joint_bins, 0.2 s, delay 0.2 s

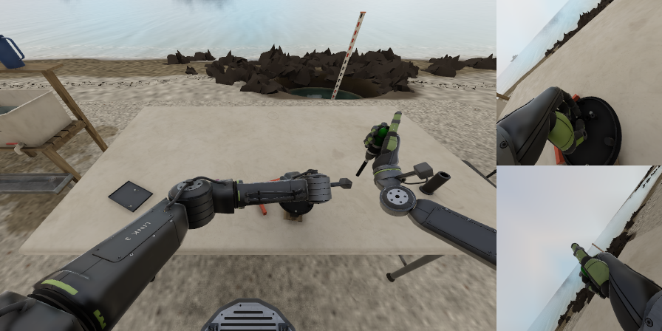R joints 27 72 -47 114 124 48 28, 552 -345 302, 81 54 20, 51 -84 22, 0, tips 68 94 80, 22 47 83, 6 36 71, -12 35 71, -28 43 74. L joints 66 -14 -88 70 25 -91 92, 487 -166 58, 7 2 -100, -99 -15 -7, 1, tips 17 -35 106, 18 -57 108, 6 -45 64, -10 -42 57, -21 -41 52. Torso joints 381. Base. Head 0 45. Camera 104 -4 592, 71 0 -71, 0 -100 0

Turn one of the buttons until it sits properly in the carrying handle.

128 128 128 128 128 128 128 0 128 128 128 128 128 128 128 128 128 128 128 128 128 128 128 127 127 128 127 126 126 133 0 128 128 128 128 128 128 128 128 128 128 128 128 128 128 128 128 128 128 128 128 128
